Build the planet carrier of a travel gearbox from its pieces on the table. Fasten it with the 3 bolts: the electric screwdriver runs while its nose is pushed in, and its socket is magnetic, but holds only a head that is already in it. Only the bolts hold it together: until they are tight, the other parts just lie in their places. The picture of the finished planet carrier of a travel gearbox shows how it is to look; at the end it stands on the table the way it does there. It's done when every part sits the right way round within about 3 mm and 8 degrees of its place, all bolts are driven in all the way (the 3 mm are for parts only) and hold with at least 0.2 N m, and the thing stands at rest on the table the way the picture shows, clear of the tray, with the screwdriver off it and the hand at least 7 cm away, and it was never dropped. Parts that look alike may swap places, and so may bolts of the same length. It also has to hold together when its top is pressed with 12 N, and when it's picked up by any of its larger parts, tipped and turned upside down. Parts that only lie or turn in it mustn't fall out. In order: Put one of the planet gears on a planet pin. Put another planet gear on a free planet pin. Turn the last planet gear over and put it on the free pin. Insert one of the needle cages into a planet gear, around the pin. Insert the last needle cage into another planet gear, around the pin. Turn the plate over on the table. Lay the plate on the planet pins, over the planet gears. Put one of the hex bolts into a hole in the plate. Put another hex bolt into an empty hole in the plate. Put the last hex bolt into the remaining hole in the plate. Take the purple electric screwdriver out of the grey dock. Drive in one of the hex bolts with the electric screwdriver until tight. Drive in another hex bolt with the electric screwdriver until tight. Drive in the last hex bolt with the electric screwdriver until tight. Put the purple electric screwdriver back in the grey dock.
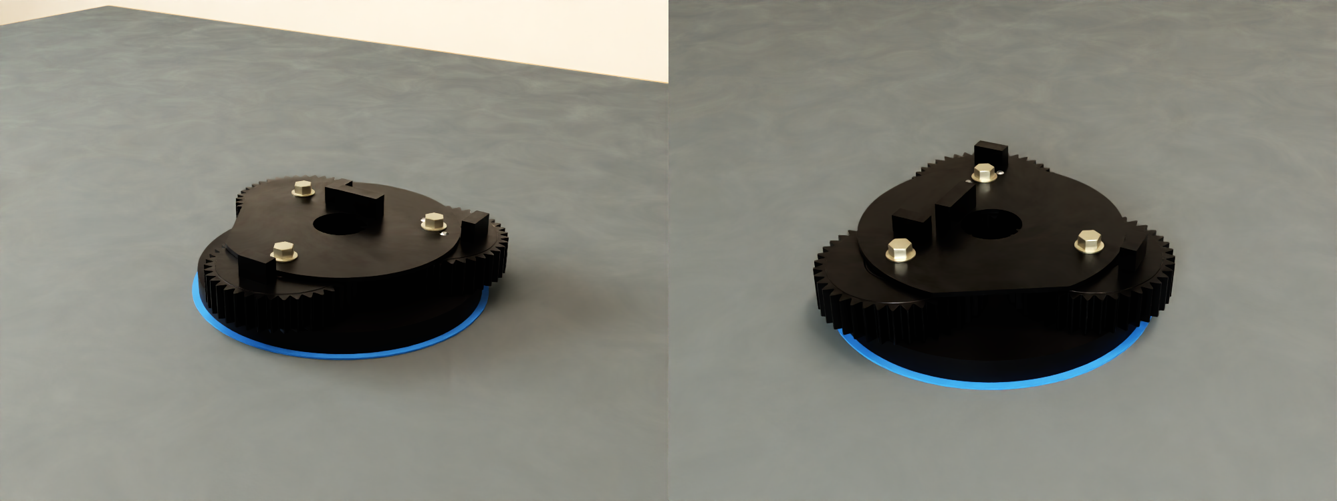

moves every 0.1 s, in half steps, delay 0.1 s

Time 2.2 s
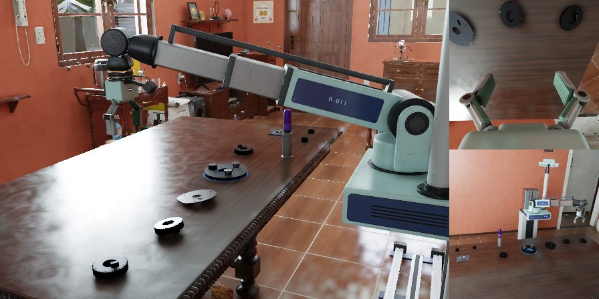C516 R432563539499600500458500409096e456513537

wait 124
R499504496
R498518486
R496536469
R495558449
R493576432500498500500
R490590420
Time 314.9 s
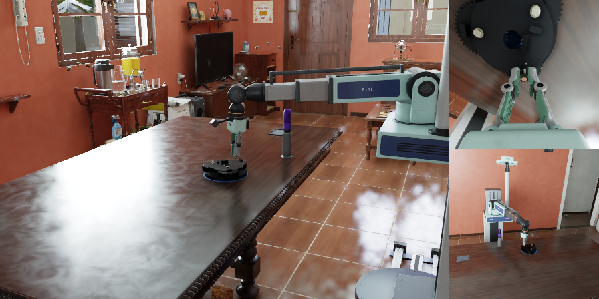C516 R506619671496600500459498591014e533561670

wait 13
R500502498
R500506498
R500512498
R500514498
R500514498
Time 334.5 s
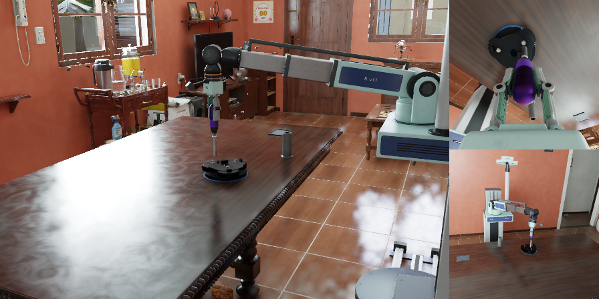C516 R486582667500600502456498590033e511529666

hold
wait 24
R500500498
R495506495
R491512491
R487514490
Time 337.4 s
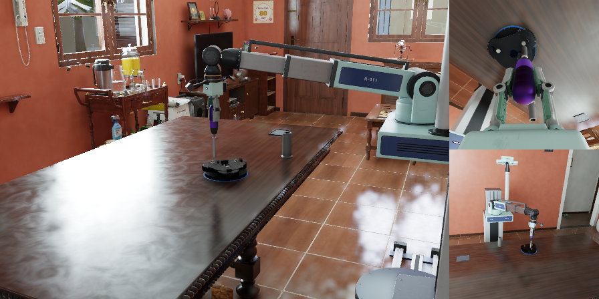C516 R485583667500600502456498590033e510530665

R489514492
R493512495
R494510497
R496510497
R498508500
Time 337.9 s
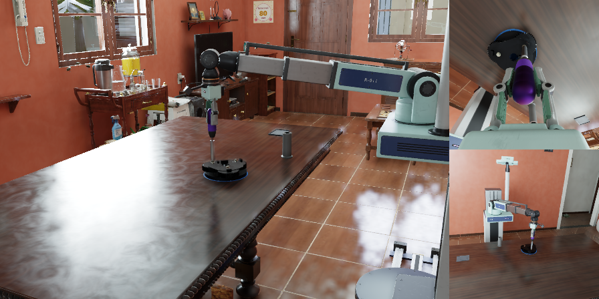C516 R484586666500600502456498590033e509532665

R500508498
R500510498
R498512498
R498512500498500500500
R498512500
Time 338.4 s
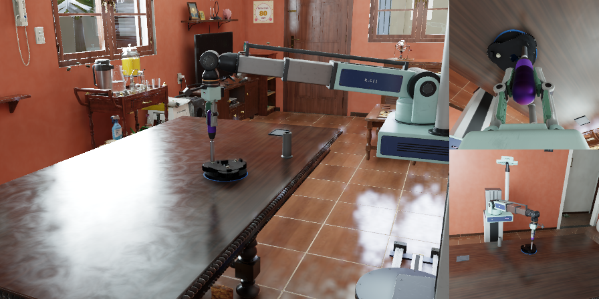C516 R483587665500600502456498590033e509533664

R500510500
hold
hold
hold
hold
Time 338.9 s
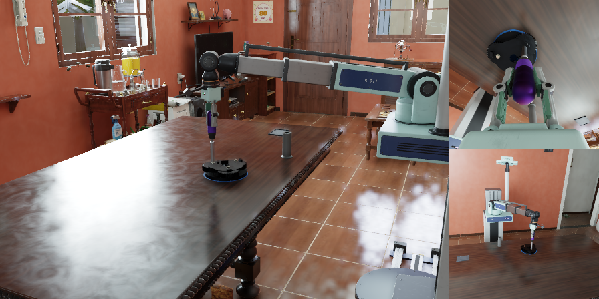C516 R483588665500600502456498590033e508534664

hold
R498506498
hold
R500508498
R500508500
R500508500
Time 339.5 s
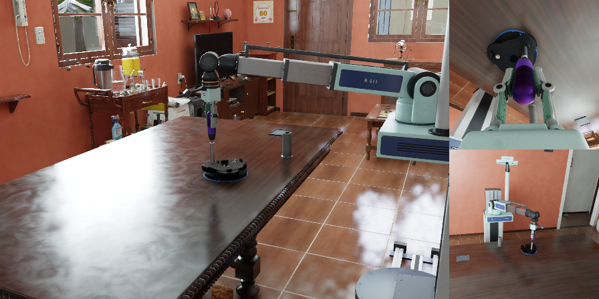C516 R483588665500600502456498590033e509534664

R500508500
R498510498
hold
hold
hold
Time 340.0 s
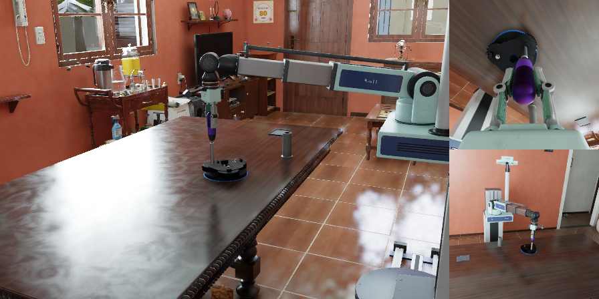C516 R483589665500600502456498590033e508535664

R500508500
hold
R500510498
hold
hold
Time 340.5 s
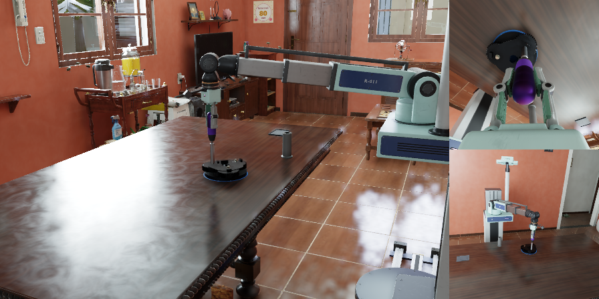C516 R483589666500600502456498590033e509535664

hold
R498508500
hold
R498508500
R500508498
